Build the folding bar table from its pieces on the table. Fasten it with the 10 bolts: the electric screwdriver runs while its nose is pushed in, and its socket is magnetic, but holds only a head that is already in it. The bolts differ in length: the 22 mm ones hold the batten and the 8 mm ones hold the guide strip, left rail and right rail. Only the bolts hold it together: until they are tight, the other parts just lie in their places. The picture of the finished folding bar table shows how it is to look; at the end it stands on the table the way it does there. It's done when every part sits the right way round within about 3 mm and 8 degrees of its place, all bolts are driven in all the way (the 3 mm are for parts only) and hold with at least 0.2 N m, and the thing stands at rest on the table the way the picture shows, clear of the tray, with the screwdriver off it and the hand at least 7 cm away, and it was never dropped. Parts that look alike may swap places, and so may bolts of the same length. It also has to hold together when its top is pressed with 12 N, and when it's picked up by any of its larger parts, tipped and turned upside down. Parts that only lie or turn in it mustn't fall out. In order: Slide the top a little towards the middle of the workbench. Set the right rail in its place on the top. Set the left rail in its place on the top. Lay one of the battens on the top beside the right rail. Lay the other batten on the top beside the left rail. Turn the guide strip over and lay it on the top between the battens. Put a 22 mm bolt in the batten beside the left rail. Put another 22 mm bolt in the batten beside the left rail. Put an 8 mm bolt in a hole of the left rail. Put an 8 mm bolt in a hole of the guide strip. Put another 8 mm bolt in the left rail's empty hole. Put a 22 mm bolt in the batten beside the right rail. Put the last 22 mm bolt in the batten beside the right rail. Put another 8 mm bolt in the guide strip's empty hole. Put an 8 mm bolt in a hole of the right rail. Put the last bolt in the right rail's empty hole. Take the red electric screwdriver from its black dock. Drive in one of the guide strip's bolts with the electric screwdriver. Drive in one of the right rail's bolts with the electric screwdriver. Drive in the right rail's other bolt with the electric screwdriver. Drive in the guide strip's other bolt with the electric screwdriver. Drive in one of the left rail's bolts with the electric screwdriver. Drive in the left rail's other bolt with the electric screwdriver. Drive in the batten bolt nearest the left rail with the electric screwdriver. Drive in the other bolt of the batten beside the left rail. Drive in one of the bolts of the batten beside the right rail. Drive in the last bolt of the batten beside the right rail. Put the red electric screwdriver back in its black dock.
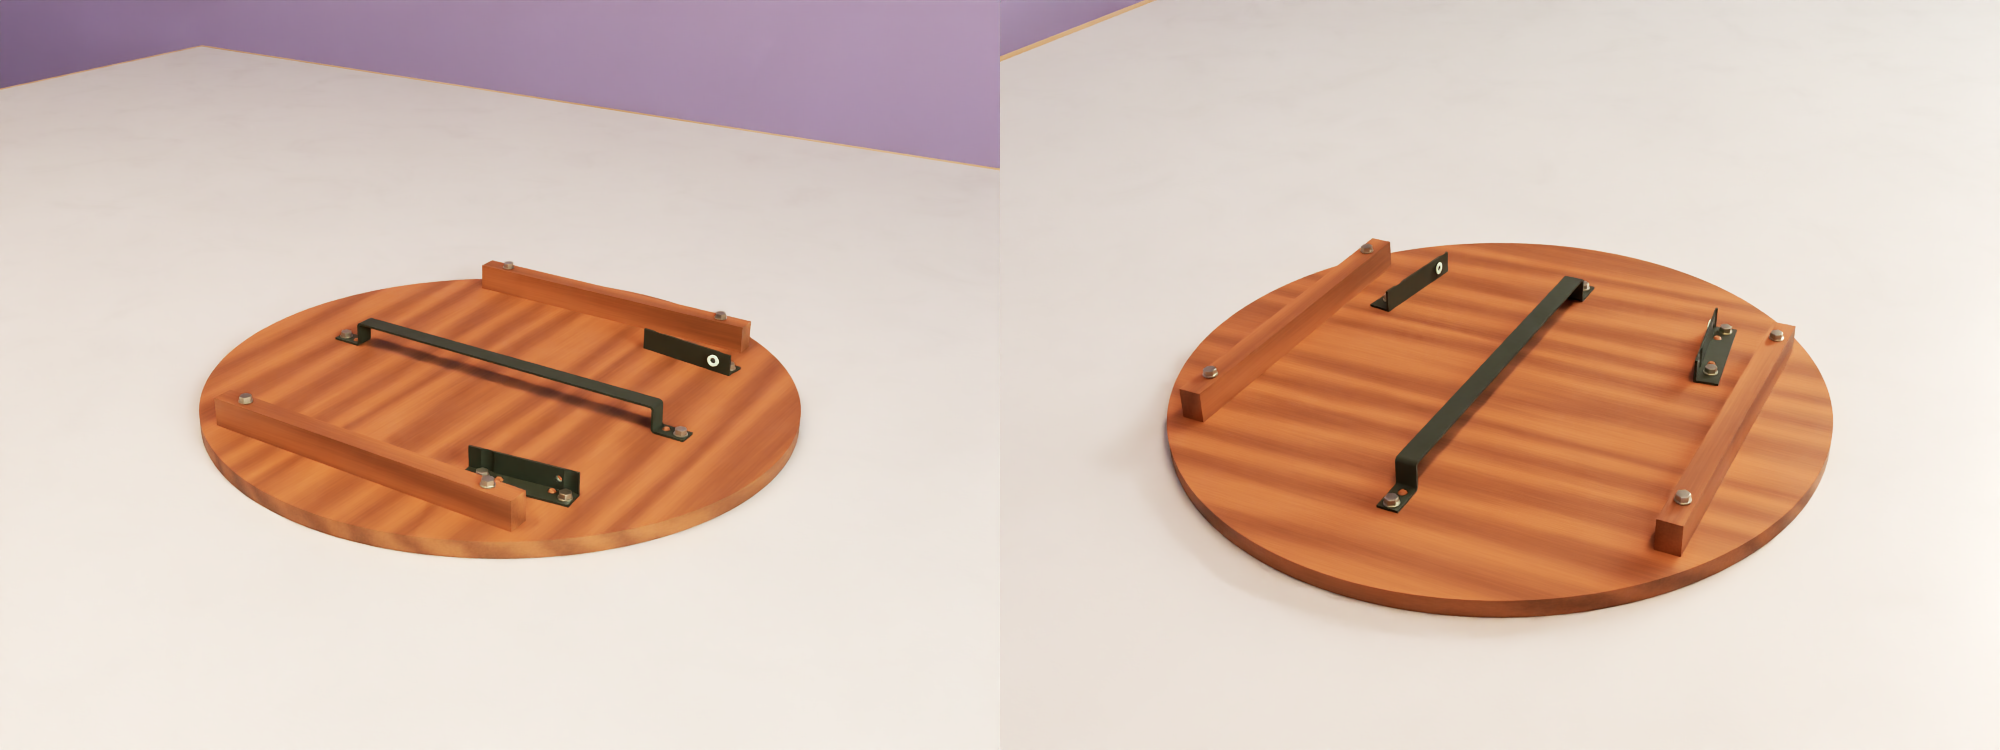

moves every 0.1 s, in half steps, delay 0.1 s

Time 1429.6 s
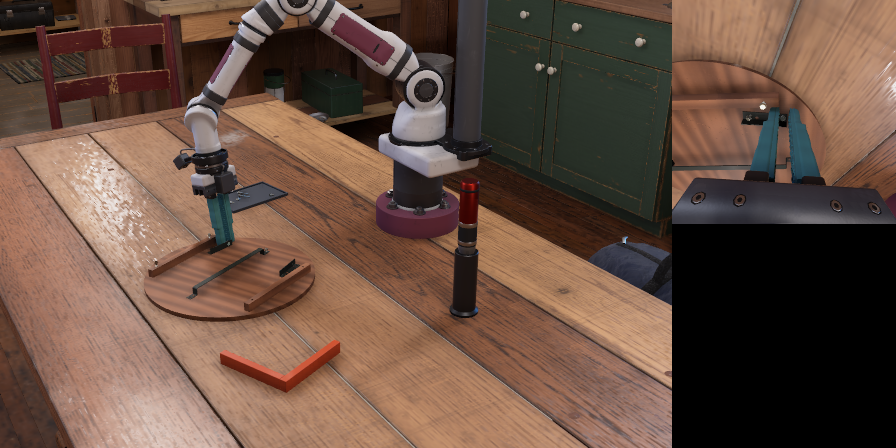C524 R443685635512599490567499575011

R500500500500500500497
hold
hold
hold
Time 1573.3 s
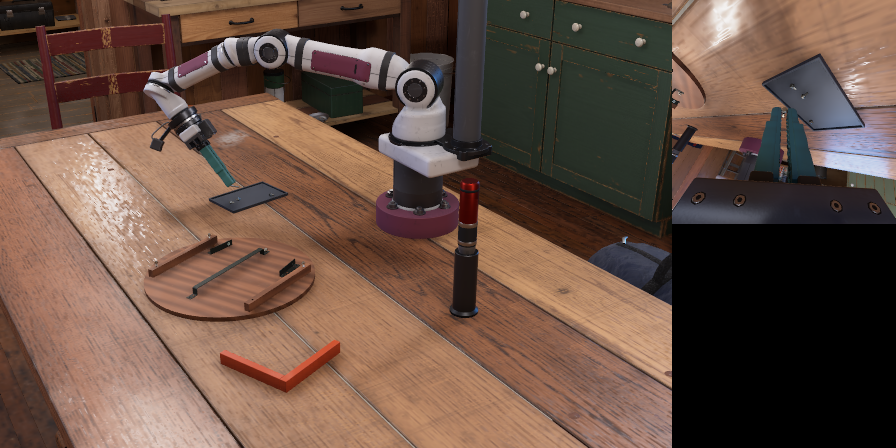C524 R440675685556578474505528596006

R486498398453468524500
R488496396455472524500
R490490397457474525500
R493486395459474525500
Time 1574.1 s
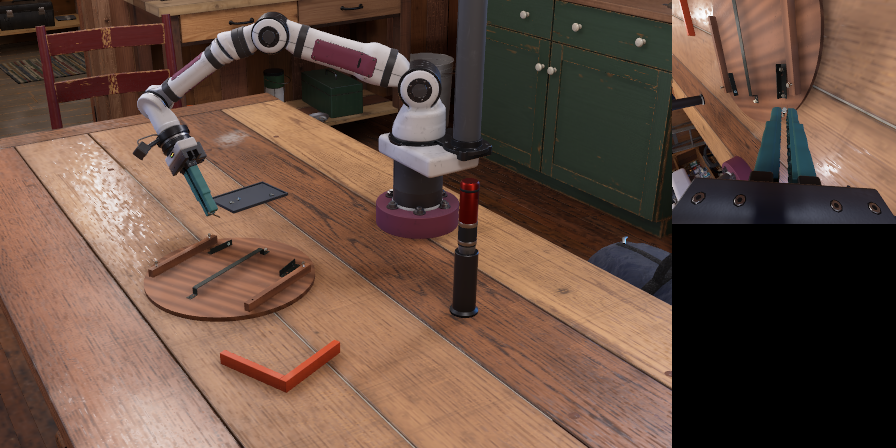C524 R436671639545572448450569553006

R504480397464484528500
R504478399464486530500
R506480397466488532500
R511482394468490531500
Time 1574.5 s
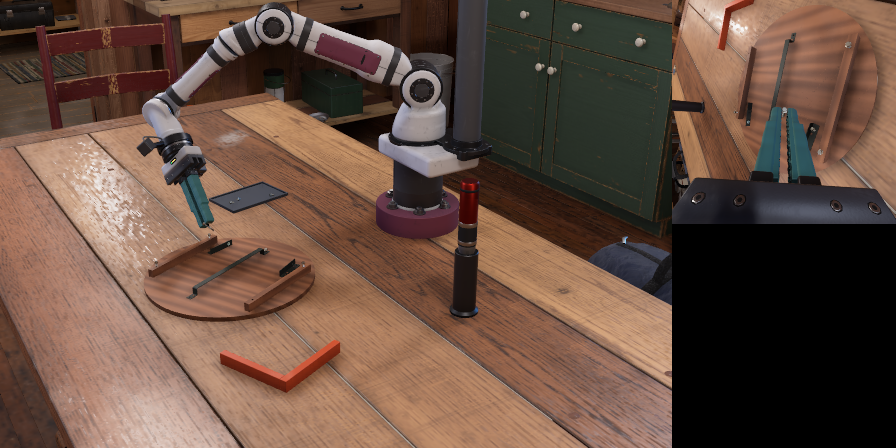C524 R437667617537566435430566527006

R513480395470492533500
R515480397469496535500
R518482400473498538500
R524484403478500541500
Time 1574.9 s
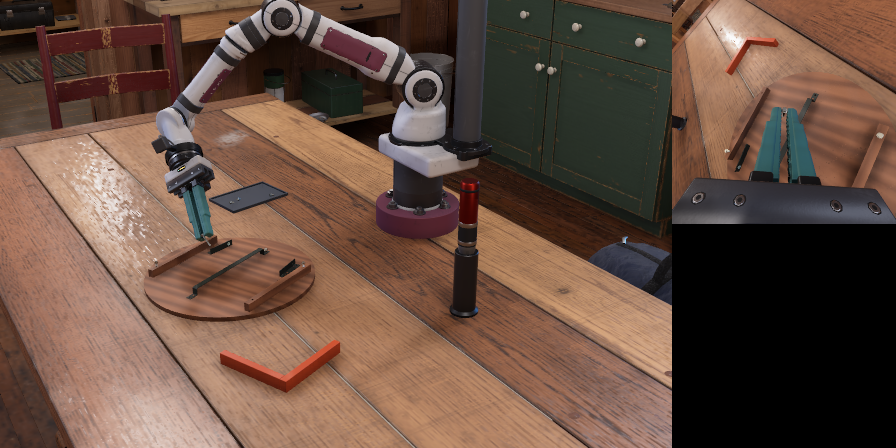C524 R440663594526558423414551509006

R529492410484502544500
R535504421492504543500
R541516440503504541500
R547528464511504539500
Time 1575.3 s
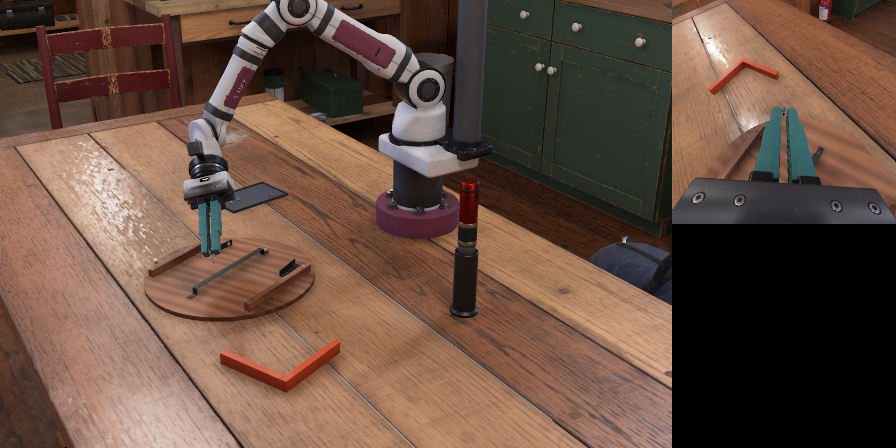C524 R447661574507554416403522506006

R557540490522504535500
R561548509528502527500
R546546514523498516500
R526538513515498507500
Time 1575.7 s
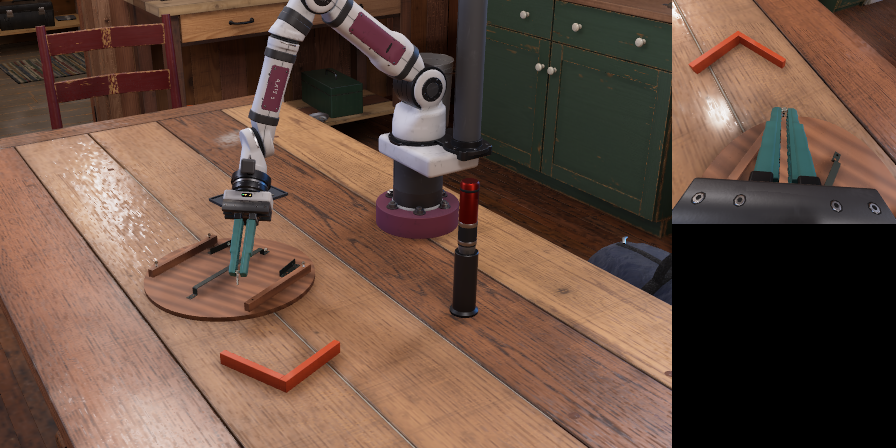C524 R458669571489565425401494509006

R513522508508500501500
hold
hold
hold
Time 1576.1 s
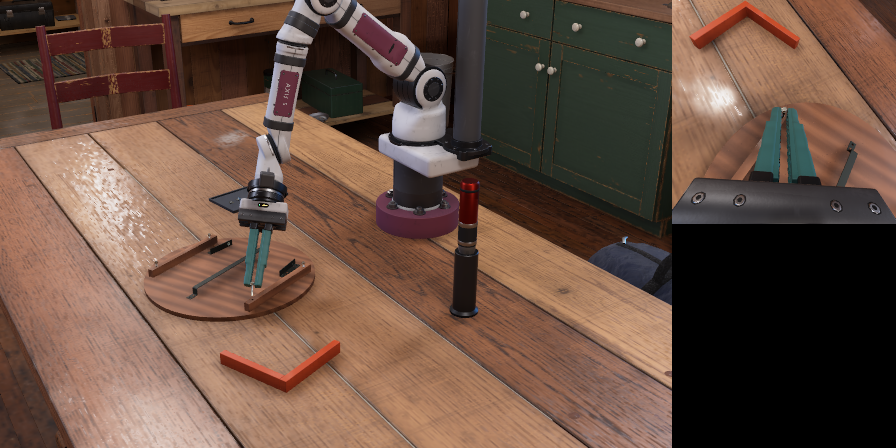C524 R462675572488570430401491508006

R498500500
hold
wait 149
R500502500498500498500
R502504500499500494500
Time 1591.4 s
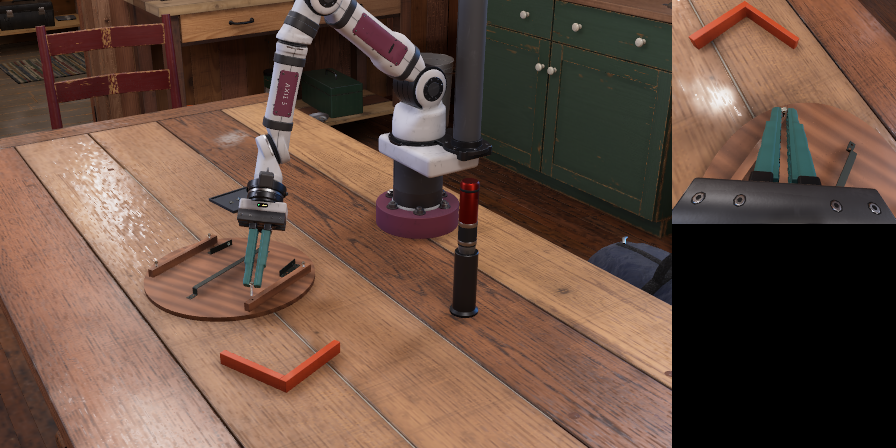C524 R462675572488570430401491508006

R502506500498500489500
R502506500498500489500
R502504500
hold
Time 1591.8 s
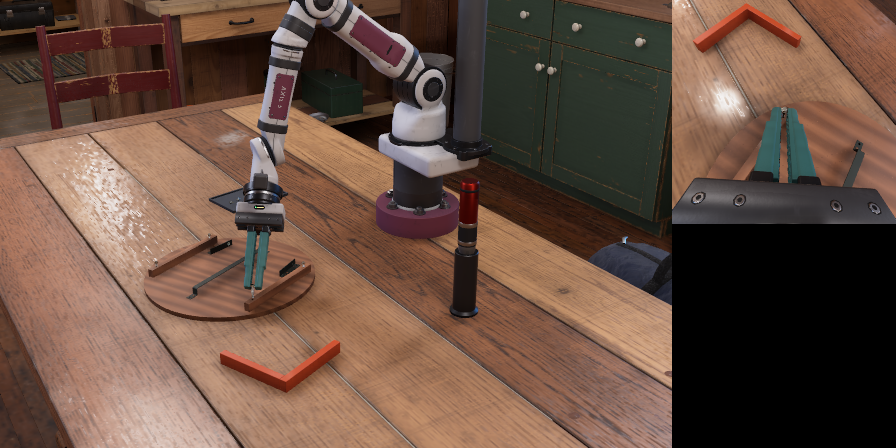C524 R462676572493570429400498508006

hold
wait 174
R500500500499502504500
R500500500499502506500
hold
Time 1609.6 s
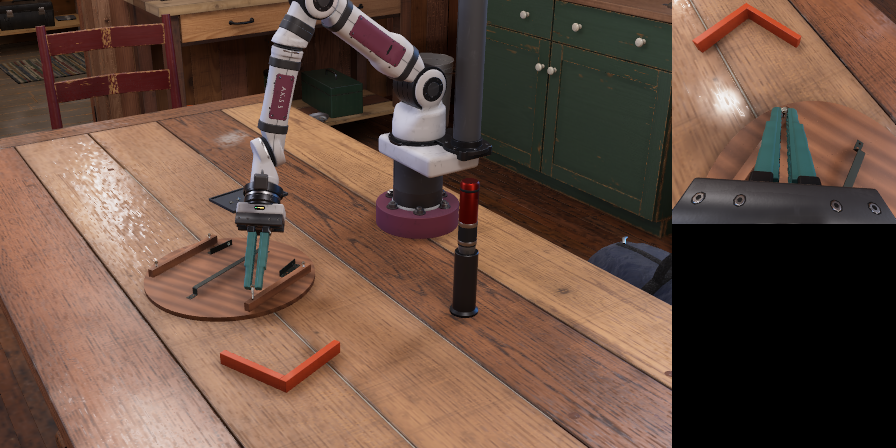C524 R462676572491570429400496509006

hold
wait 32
R500502500
R500504500
hold
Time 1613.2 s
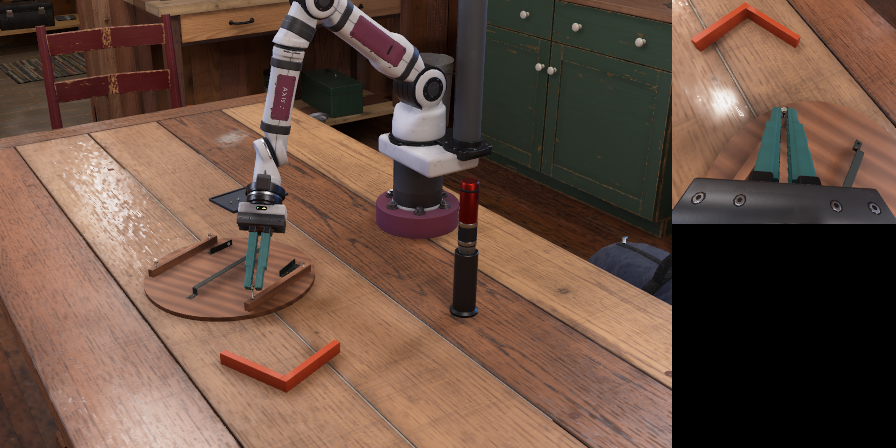C524 R462676572490569429401495509006

R500502500
R500502498
R500504498
hold
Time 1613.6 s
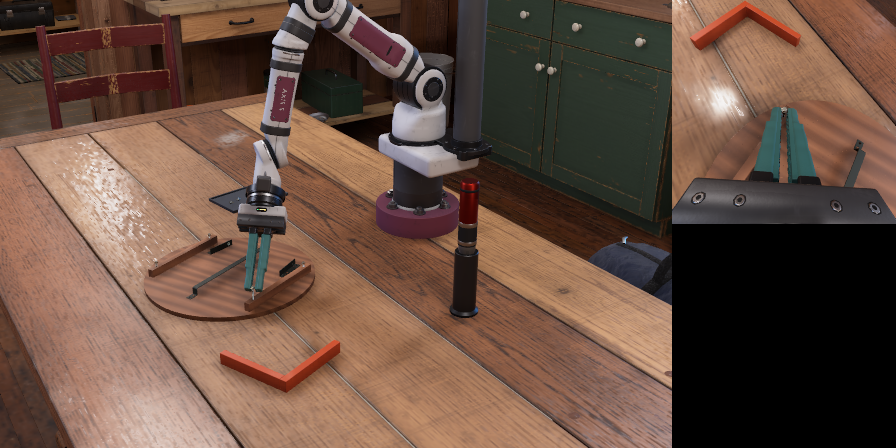C524 R463677572490569429401495509006

R500504502500500498500
R500506502501500496500
R498506500499498494500
R498504500499496492500
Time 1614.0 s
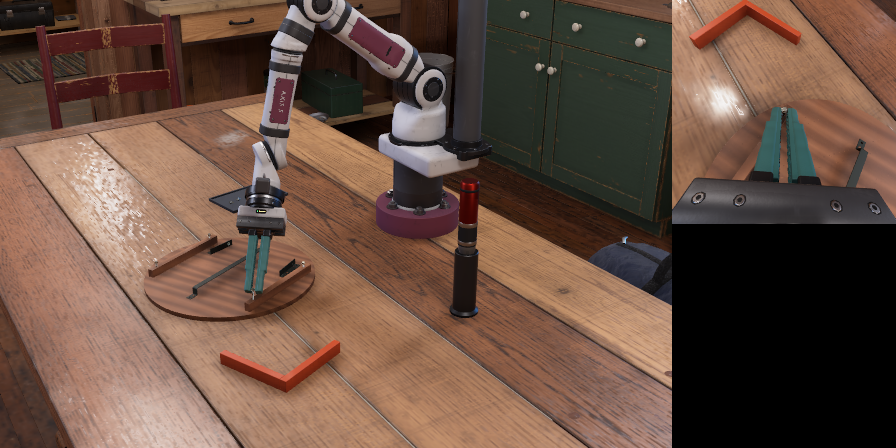C524 R463678572491570429400496509006

hold
hold
hold
hold
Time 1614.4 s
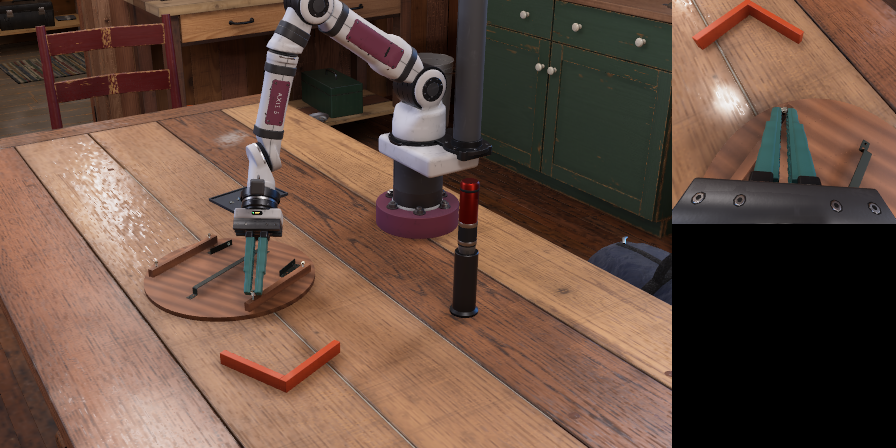C524 R462679572495570429400500507006

hold
hold
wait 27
R500500500500500500514
R500500500500500500506
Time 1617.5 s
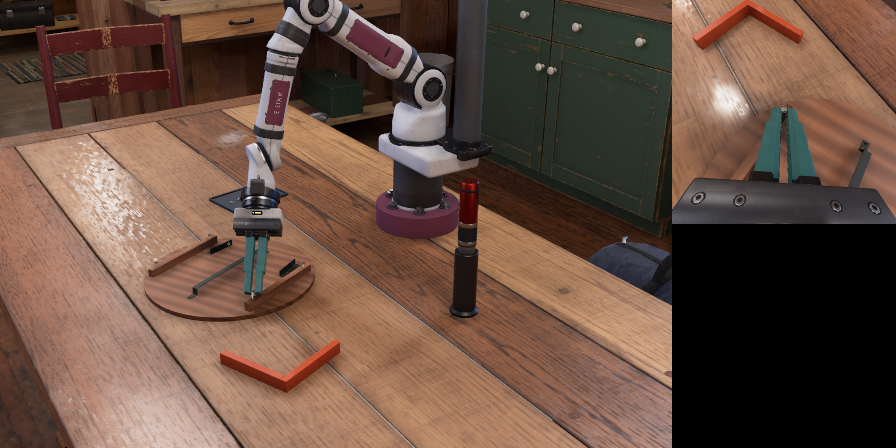C524 R462678572495570429400500507006

hold
hold
hold
hold
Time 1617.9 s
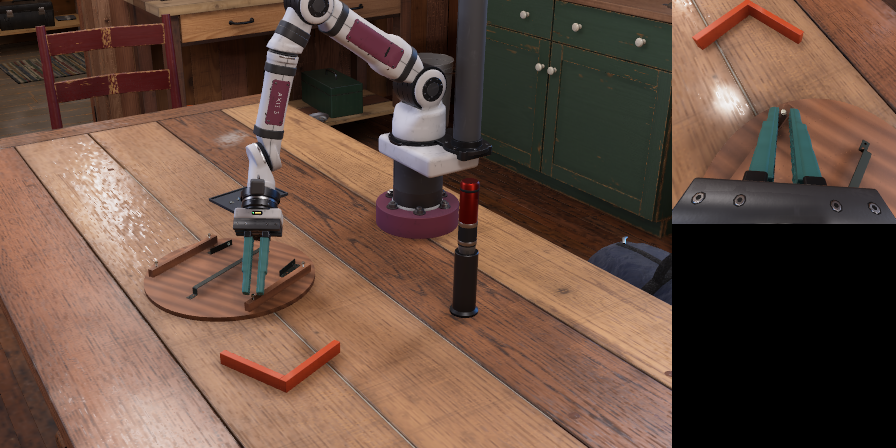C524 R462678572495570429400500507012

hold
hold
hold
hold
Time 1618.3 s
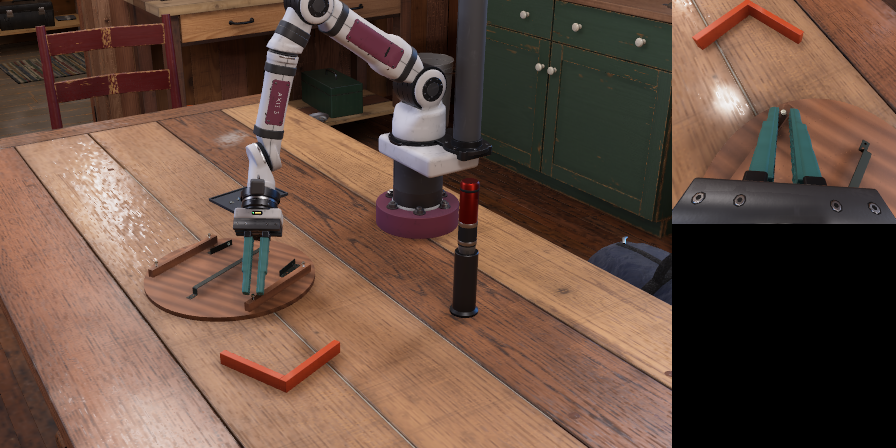C524 R462678572495570429400500507012

hold
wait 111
R500498500500500498507
R493482505499504496500
R482464511497508491500
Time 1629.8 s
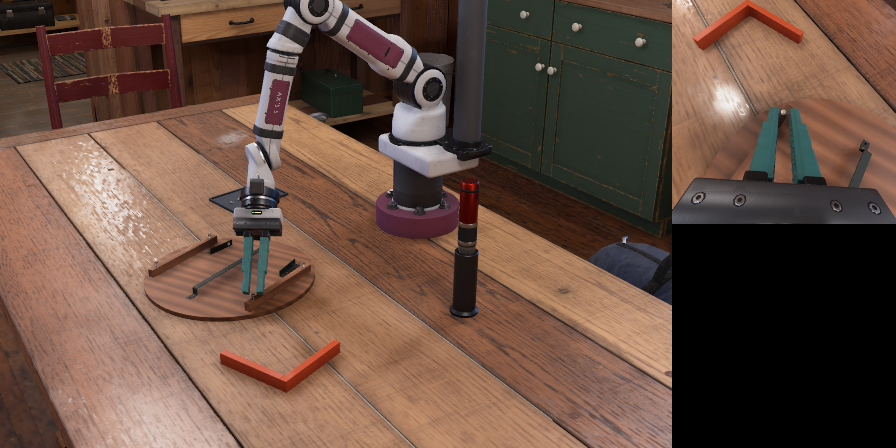C524 R462678573495570429400501507017

R462466528496518477500
R445478547495530462500
R439486566496536455500
R443488577500536453500
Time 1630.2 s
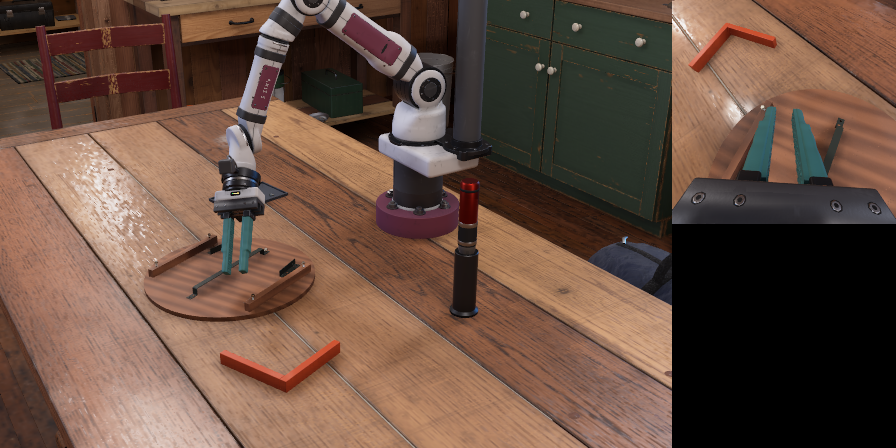C524 R453671581497568427406522524019

R452494587504536454500
R459500592506536456500
R464504595510536457500
R470506596514536458500
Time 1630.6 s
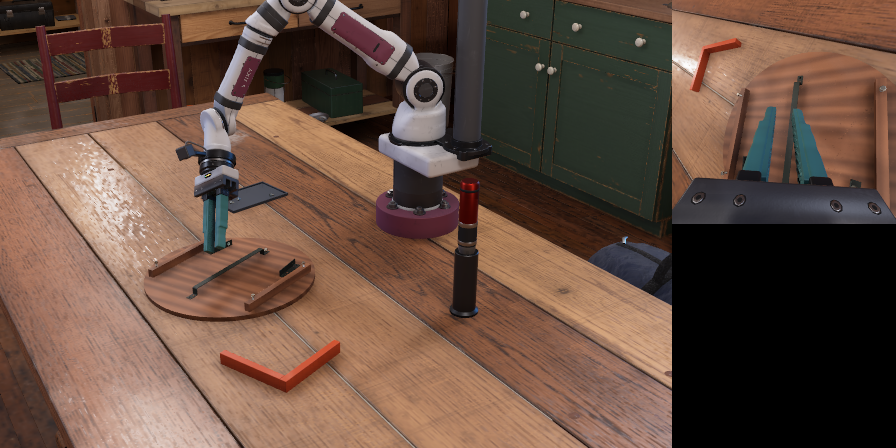C524 R442670600502570429429551548019

R475508601515536460500
R483510603517534462500
R487510603519534465500
R491508604519536465500
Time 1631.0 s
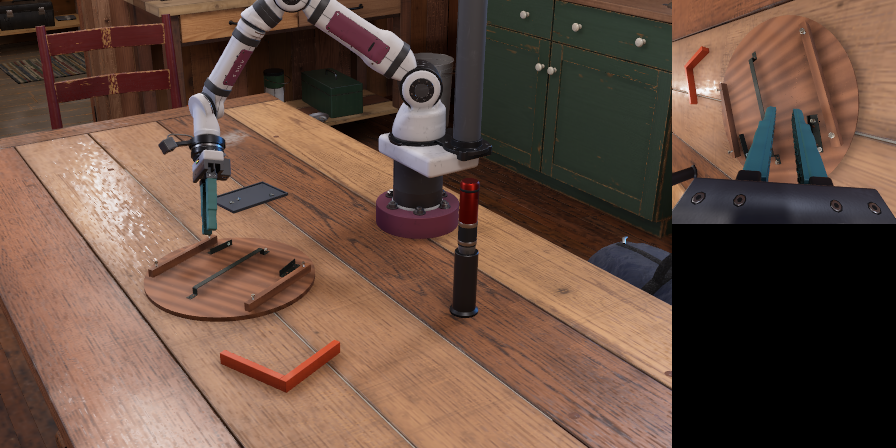C524 R438672623506576436462561569019

R498508603520536467500
R501510606522536467500
R503510606524536468500
R505510607524536470500
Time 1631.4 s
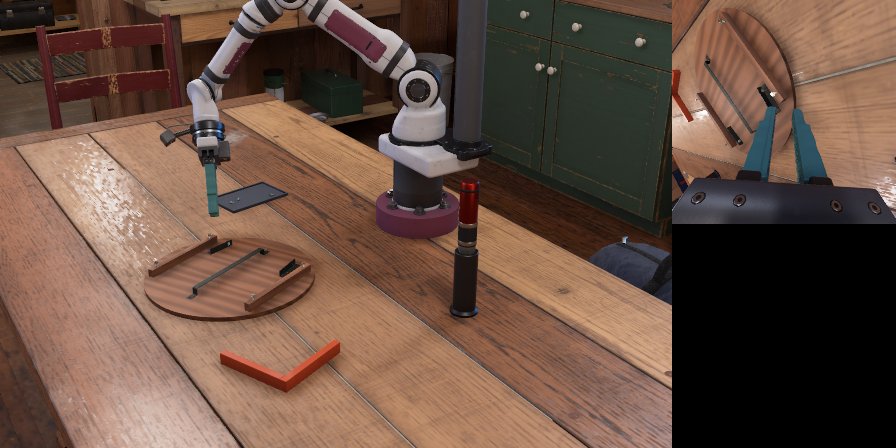C524 R437674646509583445499555583019

R509508607523536472500
R515506606525536472500
R518504603527538474500
R521506599527538476500
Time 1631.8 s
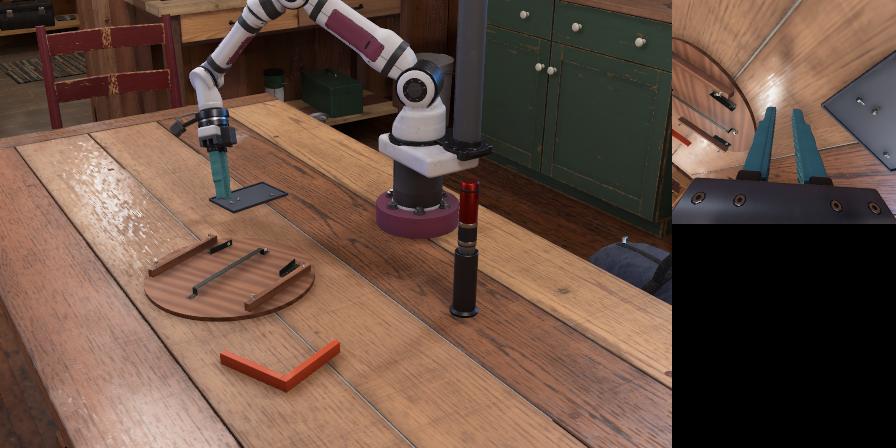C524 R440675670514589456533537587019

R522512593524534478500
R521520583522530480500
R513530553515520486500
R504536521507508495500
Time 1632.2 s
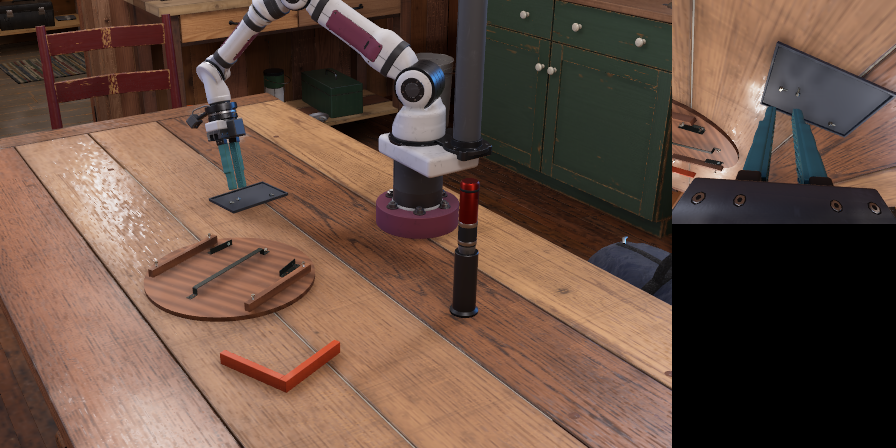C524 R444678690519593467559516579019

R501526504
hold
R500502500
R500500500
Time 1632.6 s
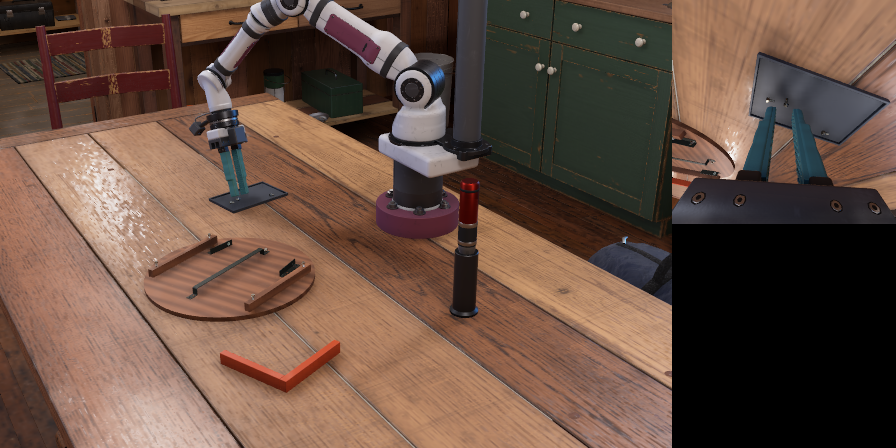C524 R444683691519593468560514578019

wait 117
R500500500500500500494
R500504500500500498500
R500510502500498498500
R500512502
